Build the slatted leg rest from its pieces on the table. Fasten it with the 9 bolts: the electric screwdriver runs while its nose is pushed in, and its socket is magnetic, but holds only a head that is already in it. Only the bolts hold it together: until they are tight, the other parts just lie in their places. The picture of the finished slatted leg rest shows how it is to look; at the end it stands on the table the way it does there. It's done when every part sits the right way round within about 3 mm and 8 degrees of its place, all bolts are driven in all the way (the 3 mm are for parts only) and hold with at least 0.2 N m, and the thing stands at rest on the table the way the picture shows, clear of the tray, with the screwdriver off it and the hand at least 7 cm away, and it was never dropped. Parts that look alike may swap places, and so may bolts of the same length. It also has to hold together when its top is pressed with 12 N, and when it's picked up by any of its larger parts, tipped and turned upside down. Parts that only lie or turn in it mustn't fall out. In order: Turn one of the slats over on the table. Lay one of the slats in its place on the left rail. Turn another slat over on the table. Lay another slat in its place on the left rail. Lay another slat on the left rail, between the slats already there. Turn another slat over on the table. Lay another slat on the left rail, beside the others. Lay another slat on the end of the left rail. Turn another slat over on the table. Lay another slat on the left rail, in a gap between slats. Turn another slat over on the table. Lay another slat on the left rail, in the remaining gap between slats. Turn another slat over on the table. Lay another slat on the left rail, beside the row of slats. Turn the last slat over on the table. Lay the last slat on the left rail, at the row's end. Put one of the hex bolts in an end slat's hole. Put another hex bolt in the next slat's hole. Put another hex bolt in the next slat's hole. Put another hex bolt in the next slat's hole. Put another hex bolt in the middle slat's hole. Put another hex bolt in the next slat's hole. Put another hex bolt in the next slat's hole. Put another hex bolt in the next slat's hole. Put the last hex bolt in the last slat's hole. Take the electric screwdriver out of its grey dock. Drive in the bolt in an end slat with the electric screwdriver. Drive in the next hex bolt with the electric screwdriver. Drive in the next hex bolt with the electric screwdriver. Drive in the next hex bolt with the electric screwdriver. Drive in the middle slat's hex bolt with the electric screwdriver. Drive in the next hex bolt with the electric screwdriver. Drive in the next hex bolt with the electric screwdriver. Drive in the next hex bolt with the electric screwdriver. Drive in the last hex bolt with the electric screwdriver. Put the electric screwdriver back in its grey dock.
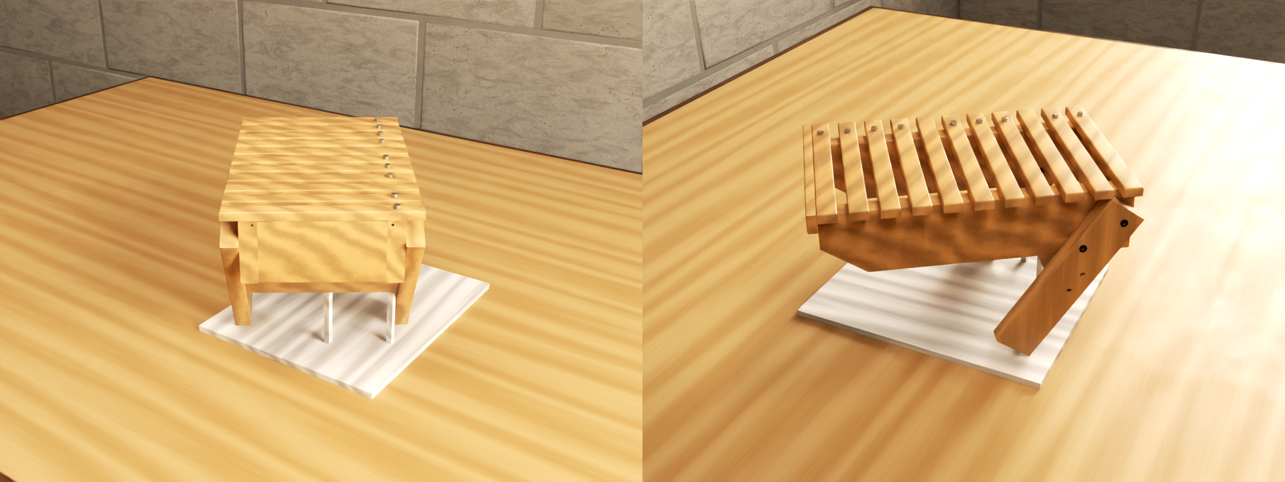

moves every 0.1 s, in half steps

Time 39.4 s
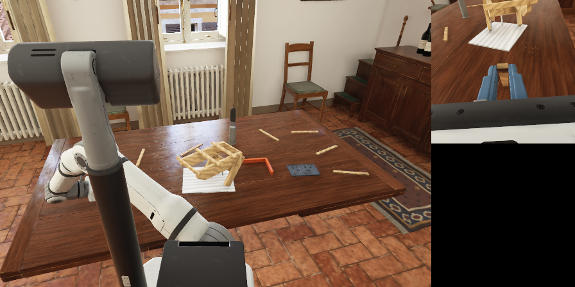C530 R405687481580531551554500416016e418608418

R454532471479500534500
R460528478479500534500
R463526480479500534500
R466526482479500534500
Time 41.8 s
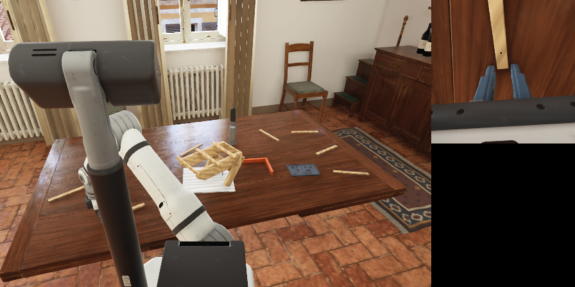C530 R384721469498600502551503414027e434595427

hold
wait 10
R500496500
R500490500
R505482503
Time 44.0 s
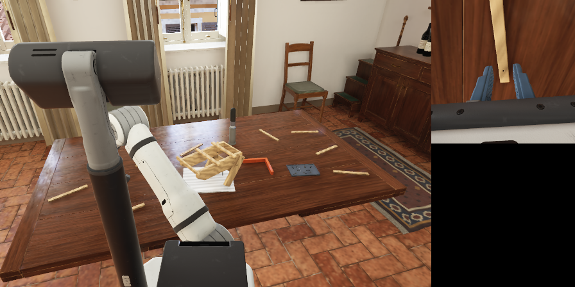C530 R392717473498600502551503414028e439591428

hold
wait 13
R500502500
R506510502
R511516502500498500500
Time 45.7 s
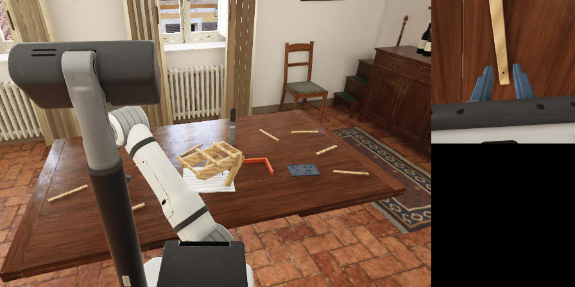C530 R392718473498600502552502414028e439591429

R508518503
R503514502
R500508500
R500504500
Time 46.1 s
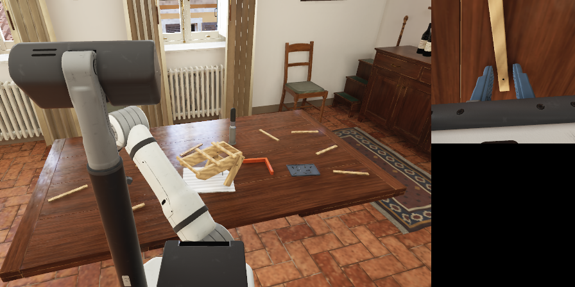C530 R393721474498600502552502415028e439592430

hold
R500502500
R500500500500500500483
hold
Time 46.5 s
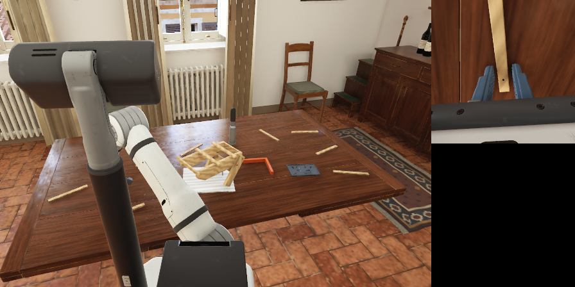C530 R393721474498600502552502415021e439593430

hold
hold
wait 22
R500492500
R499482502
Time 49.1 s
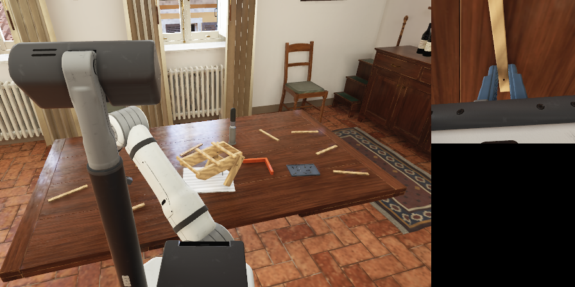C530 R393720474498600502552502415015e439592430

R504460508500504500500
R512438515500508500500
R523420527500516500500
R531414536500522500500
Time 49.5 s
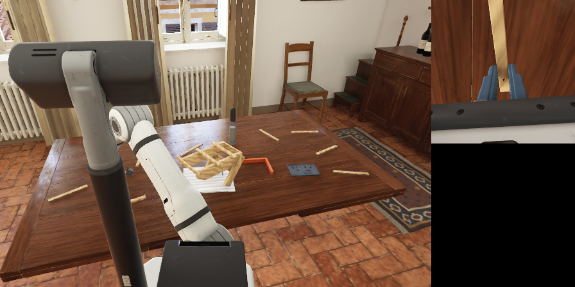C530 R395709477498600502547503412015e444586428

R538414540500524500500
R540414541500524500500
R543412544500526500500
R548412547499528502500
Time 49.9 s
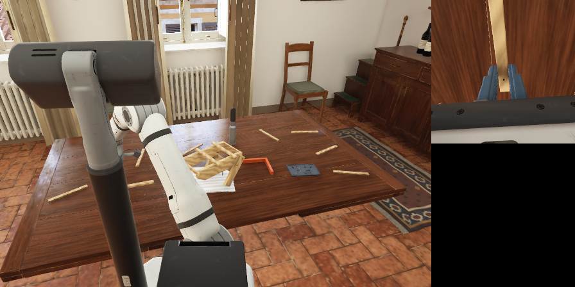C530 R404690486498600502530503405015e454579426

R554418549499530502500
R556428553500532500500
R561444553500534500500
R565456554500536500500
